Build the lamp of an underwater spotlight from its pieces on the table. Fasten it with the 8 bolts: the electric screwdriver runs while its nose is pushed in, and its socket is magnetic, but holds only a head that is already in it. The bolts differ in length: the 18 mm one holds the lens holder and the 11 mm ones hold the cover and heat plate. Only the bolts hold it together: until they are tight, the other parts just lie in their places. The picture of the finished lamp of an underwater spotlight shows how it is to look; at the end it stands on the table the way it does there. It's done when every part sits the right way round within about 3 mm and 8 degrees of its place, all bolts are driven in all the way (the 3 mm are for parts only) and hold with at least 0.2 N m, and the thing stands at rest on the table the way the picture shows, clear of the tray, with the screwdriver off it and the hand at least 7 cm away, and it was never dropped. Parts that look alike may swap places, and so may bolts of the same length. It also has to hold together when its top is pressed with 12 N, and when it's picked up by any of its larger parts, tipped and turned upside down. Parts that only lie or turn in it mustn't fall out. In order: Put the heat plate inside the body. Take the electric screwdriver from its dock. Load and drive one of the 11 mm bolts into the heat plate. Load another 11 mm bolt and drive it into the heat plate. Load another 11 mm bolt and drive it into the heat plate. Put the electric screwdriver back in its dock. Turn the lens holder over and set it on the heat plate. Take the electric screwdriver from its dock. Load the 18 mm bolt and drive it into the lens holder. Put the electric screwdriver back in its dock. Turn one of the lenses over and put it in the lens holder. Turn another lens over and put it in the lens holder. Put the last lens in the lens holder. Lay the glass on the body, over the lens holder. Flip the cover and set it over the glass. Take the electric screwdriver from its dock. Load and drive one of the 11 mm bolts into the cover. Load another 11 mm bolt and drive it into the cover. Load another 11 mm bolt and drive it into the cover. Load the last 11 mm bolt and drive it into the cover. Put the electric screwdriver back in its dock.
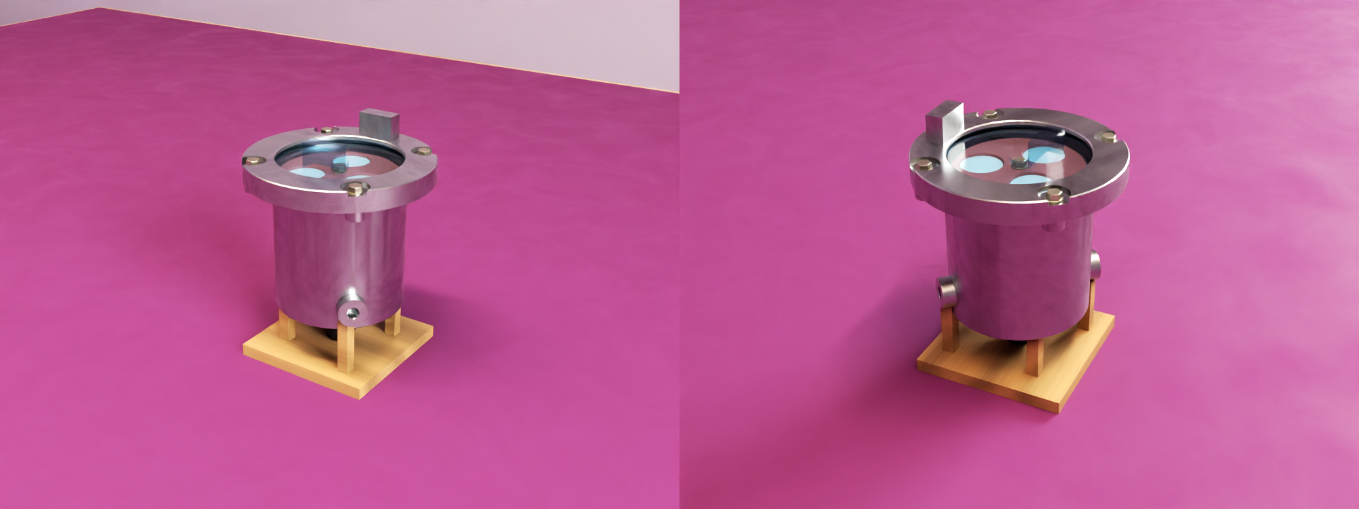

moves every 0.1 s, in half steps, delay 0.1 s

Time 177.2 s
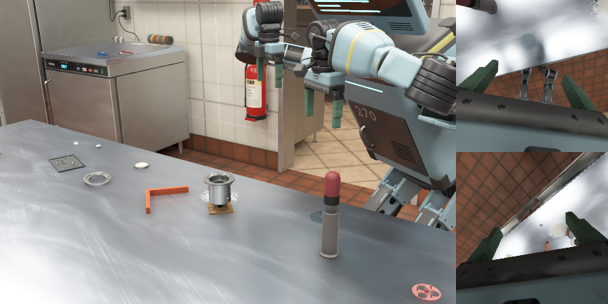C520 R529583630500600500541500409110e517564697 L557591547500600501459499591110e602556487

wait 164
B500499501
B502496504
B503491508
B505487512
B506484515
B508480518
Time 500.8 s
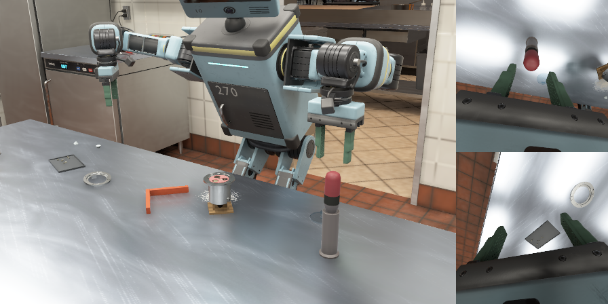C520 R391604666500600500498500400094e384556740 L555599499500600500420500560054e597562561

R434548567500548502500
R434548567500548502494
R434546567500546500500
R434546569500546500493
R434546569500546502500
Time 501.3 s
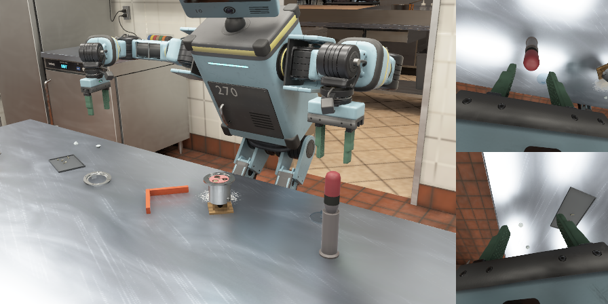C520 R373617684501600500455500411075e391568757 L555599499500600500420500560054e597562561

R434548569500546502494
R434548567502546500500e522522527
R434548567500546500493
R436548567500546502500
R436548567500546502494
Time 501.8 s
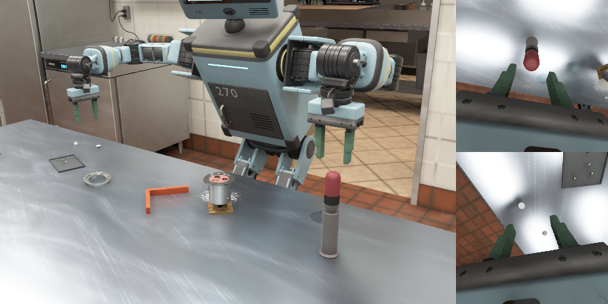C520 R355631703501600500421500439061e397574767 L555599499500600500420500560054e597563561

R434548567500546500500
R435548563500544500496
R445546551500536502500
R459540537500526502500
R477526520500516502500
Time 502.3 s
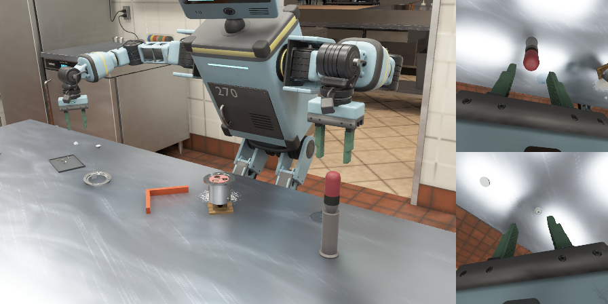C520 R338644720501600500403501474051e398574767 L555599499500600500420500560054e597563561

R489514508
R496506501
R500502500500500500500
hold
hold
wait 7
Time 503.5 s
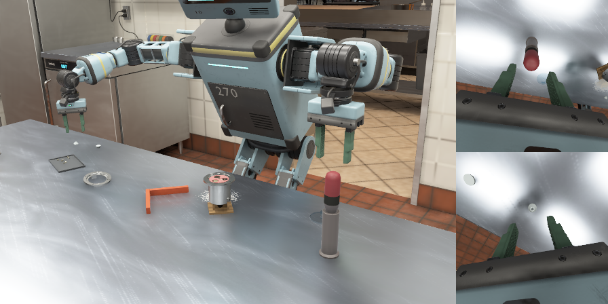C520 R336647721500600500402500478051e397574766 L555599499500600500420500560054e597563561

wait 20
R500500500500500500497
R500502498496506503500
R499504496493516505494
R499508494483532509500
R496512490474548512494
R496516490466558514500
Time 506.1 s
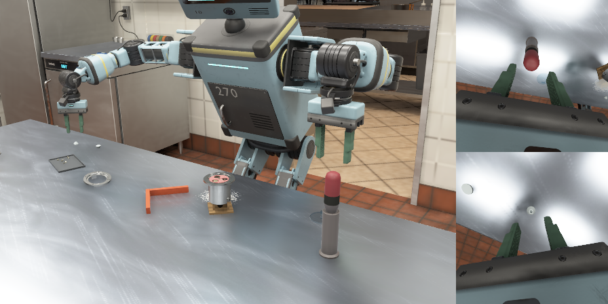C520 R336648720496600494400495492042e399574768 L555599499500600500420500560054e597563561

R496514488459562512494e543518540
R496514488459560509500
R496516488458554505500
R499522492466542501500e528518522
R499524494476528502500 Le498500500
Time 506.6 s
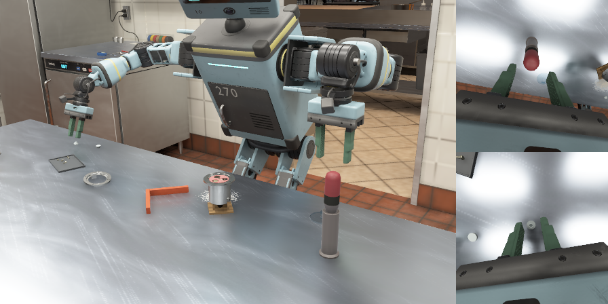C520 R335652717476591467412494548030e409578777 L555599499500600500420500560054e597562561

R500520498488514502500
R500514498494504501503
R500512500
R500504498500500500495
R500502500
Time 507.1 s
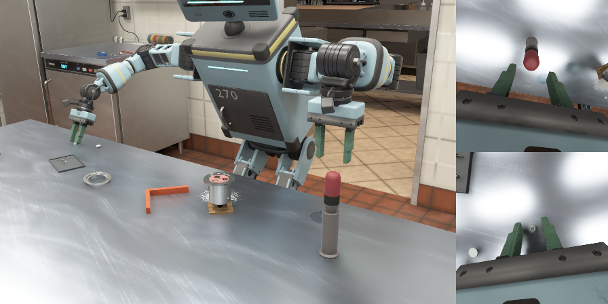C520 R335657717470586459420500560033e411580779 L555599499500600500420500560054e597562561

L500500500
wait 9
R500502500
hold
R500504502
R500506502
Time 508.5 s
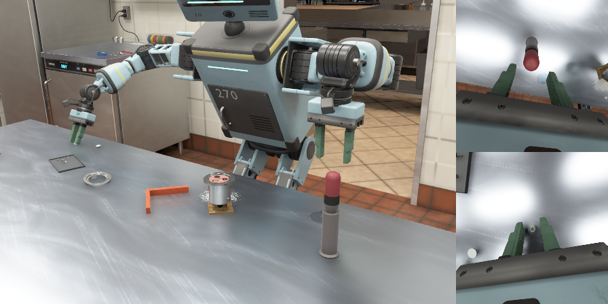C520 R335657717470587460420500560028e410580779 L555599499500600500420500560054e597562561

hold
hold
hold
hold
hold
R500502500
R500504500
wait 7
R500504500500500500497
hold
hold
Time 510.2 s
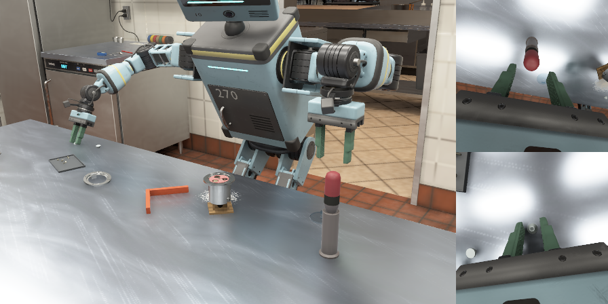C520 R335658717470586460420500560026e410580779 L555599499500600500420500560054e597562561

R500504500502500498497
hold
R500504500500500500497
hold
R502504500500500500497
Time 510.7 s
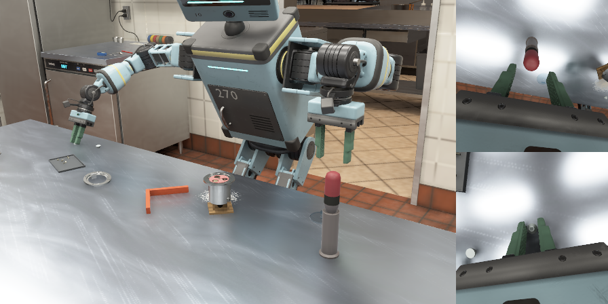C520 R335658717470587460420500560020e410580778 L555599499500600500420500560054e597562561

hold
R500504500500500500497
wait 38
R500500500 L498500502
R500494500 L493502507502500502500
R502482498500500498500 L486502516505500505503
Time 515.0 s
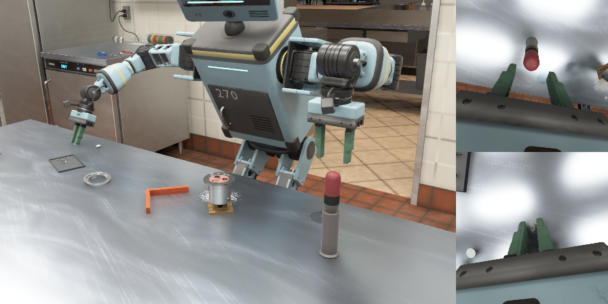C520 R335658717470586460420500560017e410580779 L555599499500600500420500560054e597562561

R507466493499500496500 L476502528506500509500
R518456483495504493500 L464502538508500513496
R535456468491510483500e514502510 L451502548513500516500
R553462451488514476500 L446504557515500518500
R563470435483516470500 L443504562515500520500
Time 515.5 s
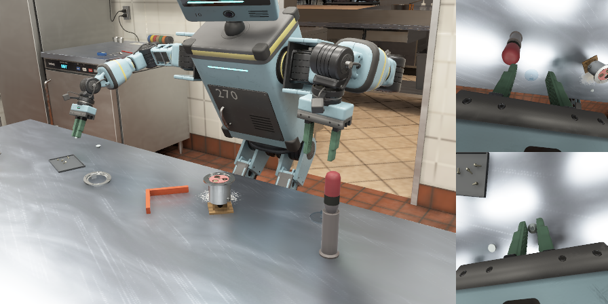C520 R339649713475587458422508563017e413579781 L547599508490599507420488559050e599564562

R572476430482518464500e495498497 L441504562515500520497
R577476425484520462500 L439504560515500520507
R579476423486520460500e486498490 L439502560515500520500
R579476423488518459500 L441502562516500522500e509504505
R577472425489518459500e479498485 L441502562516500522496
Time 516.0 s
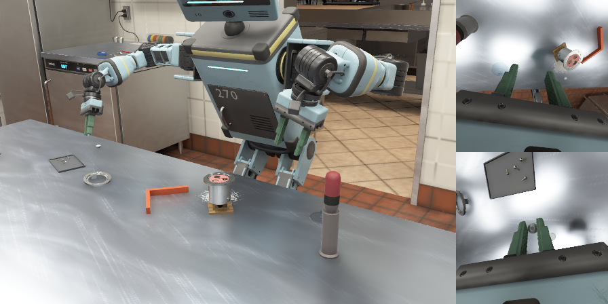C520 R359642694495585448443540571017e411579780 L531600525473594521425466556047e602567563

R577472425491518459500 L441500560515500520500e507504503
R580472427493518459500e475500480 L443502562515500520496
R577466425493516459500 L441496562514500522500e507502503
R580472429495516458500 L443504564515500520500
R578466427495516458500 L441494562513500520500
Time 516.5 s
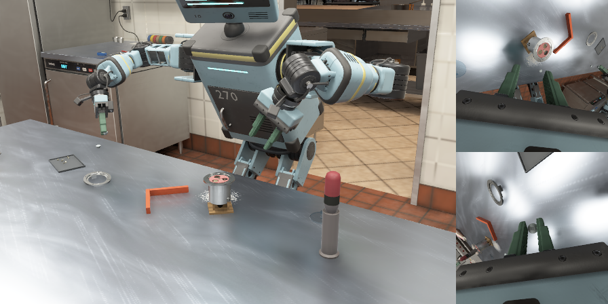C520 R381634673517579441476562575017e405577774 L515601542456583533433445550041e603569564

R577470425499514456500 L441500562515500520497
R575468423501514457500 L441496562516500522500
R575470423501514457500 L443498562515500520500
R575472425503512457500 L443498562513500520500
R576472429505510457500e459488436 L443496562513500520496e489506494
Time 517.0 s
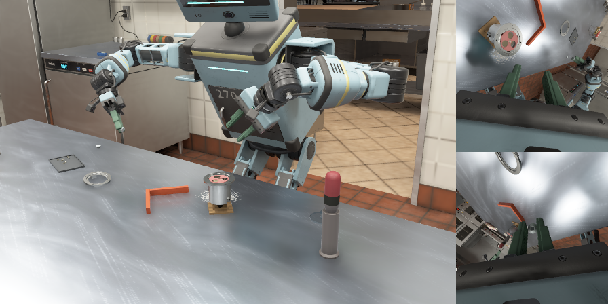C520 R402625652538567436513564575017e394574762 L499600559442568544445427541038e602571563

R576470431505510457500 L443496562515500520500
R576468429507510456500e464484427 L445498561515500520500
R578470427509508456500 L445500561515500520500
R573468426510506458500e468488412 L444496557513498520496
R576470427511506456500 L445498559515498520500
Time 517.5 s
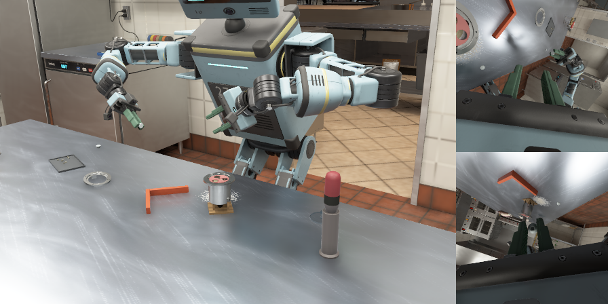C520 R423617633557552436544547577017e383571742 L483599576431550552460413530034e597574561

R574466430514504457500 L445494559513500520500
R572468432514502457500 L446494555511500520500
R570468432514502459500 L449500551511500517500e459522486
R569470436514500463500e496514412 L454502544510500513500
R564472443511500470500 L463504536506500509503
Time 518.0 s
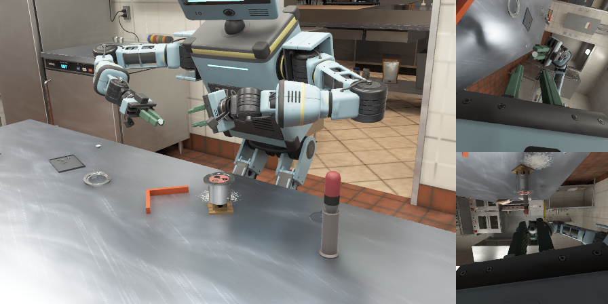C520 R444608613573533440559515579017e378573717 L468599592423531557475405518030e587581557

R553476453505500481500 L472506527
R540486469503500491500 L480508517502500502495
R524492484 L487504508
R513496494 L493502505
hold
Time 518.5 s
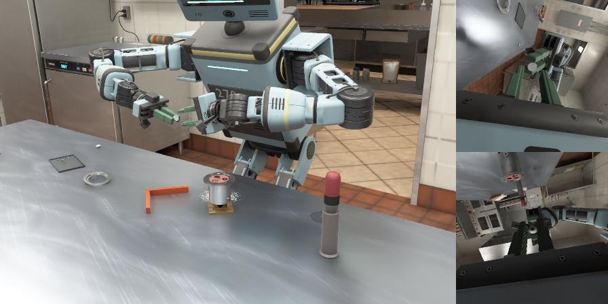C520 R456603602577525442560500580017e379573701 L461600598422525558480403515028e580584556

hold
hold
hold
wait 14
L498502502498500498500
L495502505
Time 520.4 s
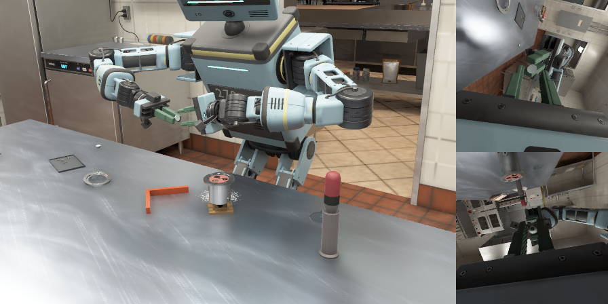C520 R457603602577525442560500580017e379573701 L461600599422525557480403515028e579584556

L491504507498500498500
L489504510495500497500
L488502512
L489502510
L493502505
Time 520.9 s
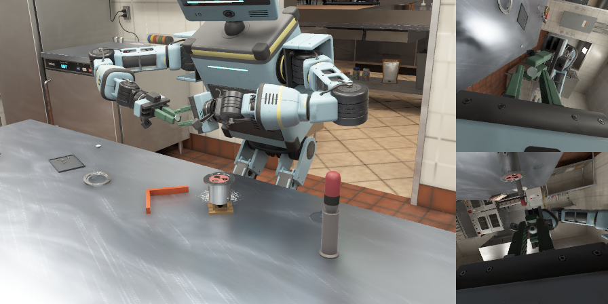C520 R457603602577525442560500580017e379573701 L458601601423528557478404518028e576582555

L496502503
hold
hold
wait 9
L500500500500500498497
hold
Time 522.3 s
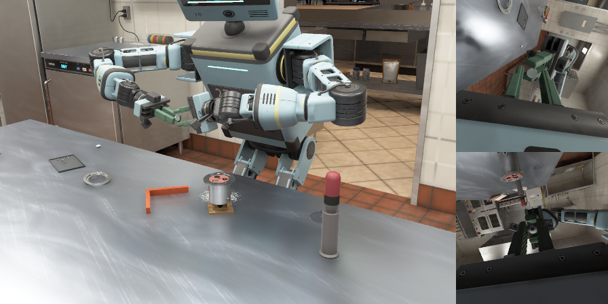C520 R457603602577525442560500580017e379573701 L457601602423529557478404518028e575582554

L500500500500500500497
hold
L500500500500500500497
hold
L500500500500500500497
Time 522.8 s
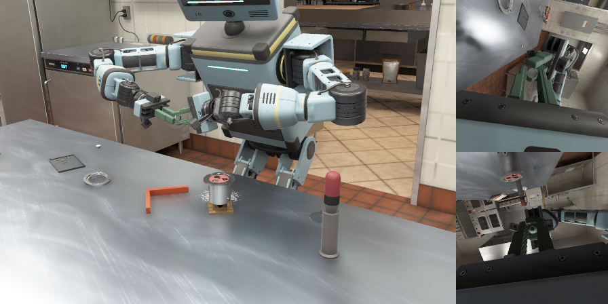C520 R457603602577525442560500580017e379573701 L457601602423529557477404518019e575581554

hold
L500500500500500500497
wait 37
R500500500500500498511
hold
hold
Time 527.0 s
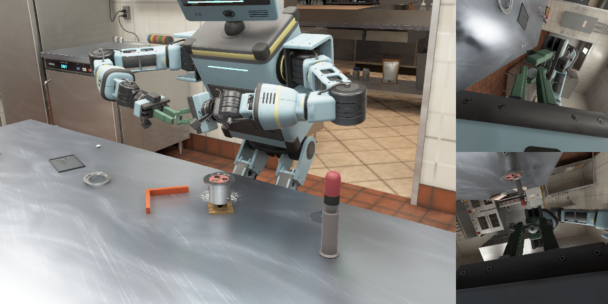C520 R457603602577525442560500580028e379574701 L457601602423529557477404518017e575581554

hold
R498502500
R493504505
R484508513500500502500
R473510522498498502500
R466512528493496509500
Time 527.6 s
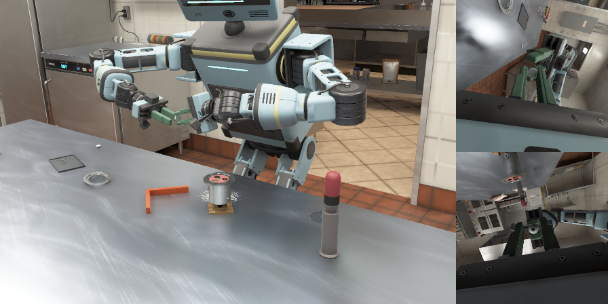C520 R454604604577525442560501580028e379574703 L457601602423529557477404518017e575581554

R464512530483492523500
R467506532474486539500 L502502498498500500500
R467500532464478554500 L505504495494502499500
R466496530457472563500 L512508488485504496500
R465494532456466566500 L517514481477504494500
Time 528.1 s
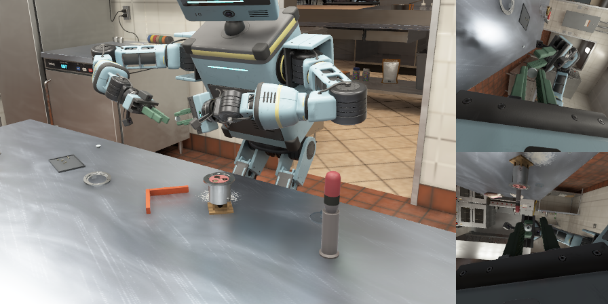C520 R445606612574538445542538582028e378571713 L458602601424532557477405521017e575581554

R465494532458462565500 L522518474468508491500e510458498
R467494532460458565500 L529522467462512488500
R467496534461454563500 L534524460457516486500
R467496534463452561500e503482520 L536526458457518485500
R465496534467448560500 L536526458457520485500
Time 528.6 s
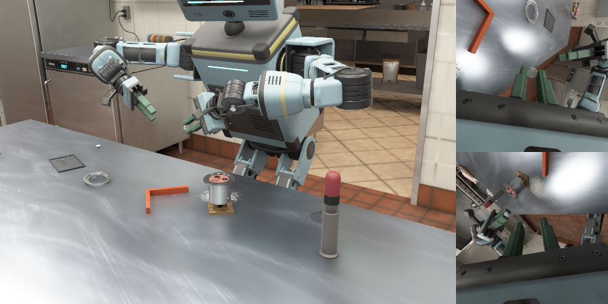C520 R435604622564560453475575561028e379566721 L466608592434557549472421554017e578572554

R465496536469444558500 L536526460459520484500
R465494536470442555500 L536526460459522482500
R467494536472438555500 L536524460461524482500e492472501
R467494534474434553500 L538524460463526482500
R465494534478432550500 L538524458464528479500
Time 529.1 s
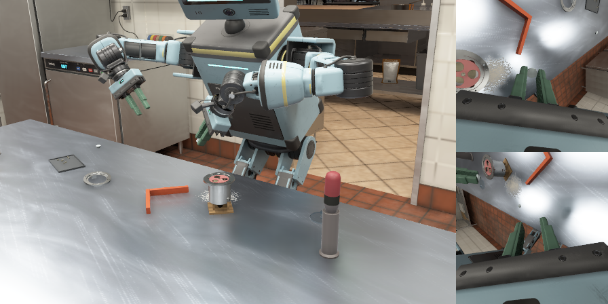C520 R426602631549579464417555508028e380562726 L476614581453582534478452585017e578565555

R463498536481432548500 L538526460466528477500
R465490534483428547500 L536518458466528477500
R465490534487426545500 L538518458468528477500e482478499
R465490534490424542500 L540520457472530474500
R465492534494422539500 L536522460474528474500
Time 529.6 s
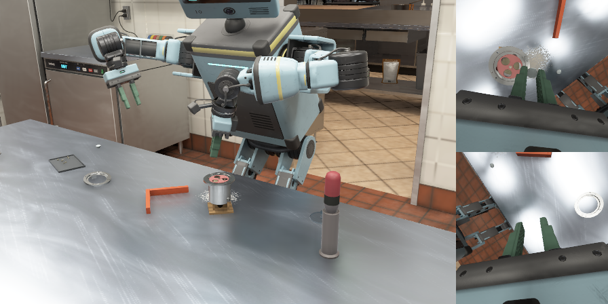C520 R416601641531592477419513443028e380560728 L486621570480597515496484599017e574560555

R465492534498420537500 L531522467478526477500
R463490534499420533500 L524526474483520482500
R463490534503418530500e502488502 L518530483488514486500
R465492532507422529500 L511530490494508491500
R468492529508426525500 L503526495
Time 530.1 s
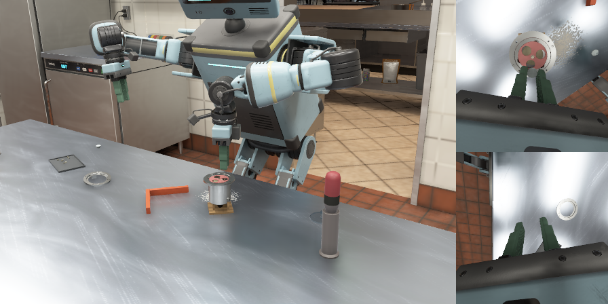C520 R406598650511599492481495402028e380558728 L493628563499600501515499599017e570559554

R475494524509440519500 L500520498e494502499
R483496519508460511500 L498514500
R491496509503478506500 L498506500
R496498503
hold
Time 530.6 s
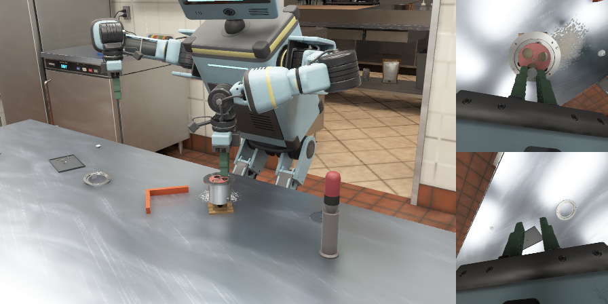C520 R401597655500600500522500402028e381558728 L493632562499600501515499599017e568560554

hold
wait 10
L500502500
L498504502
L498508502
L498510500
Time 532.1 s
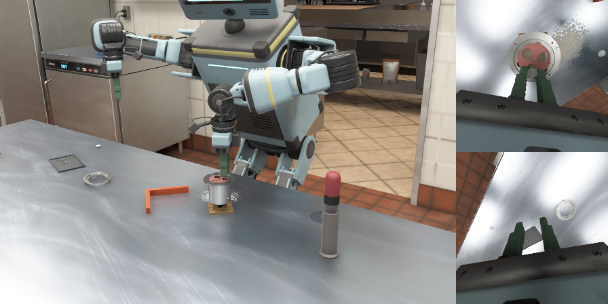C520 R401597655500600500522500402028e381558728 L493632562499600501515499599017e568560554

L498512498
L500512498
L500508500
L500504500
hold
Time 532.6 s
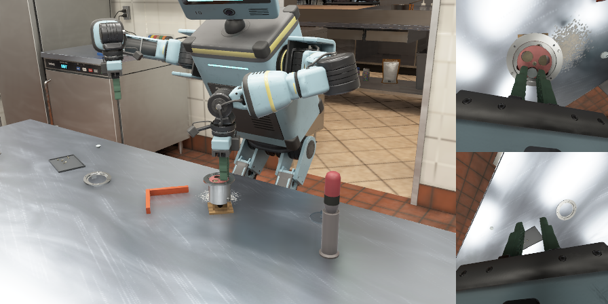C520 R401597655500600500522500402028e381558728 L493635562499600501515499599017e568562554

hold
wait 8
L500500502500500500505
hold
L500500500
L500494498
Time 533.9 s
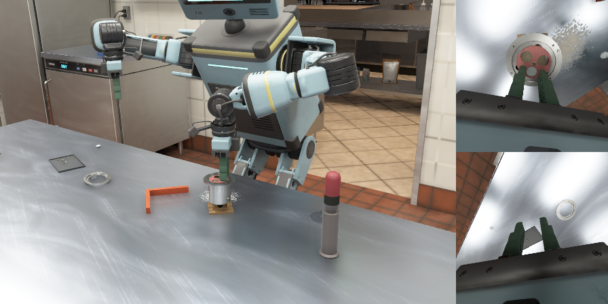C520 R401597655500600500522500402028e381558728 L493635562499600501515499599022e568562553

L500484500500500500506
L500470500
L500460500
L500464500
L500474500
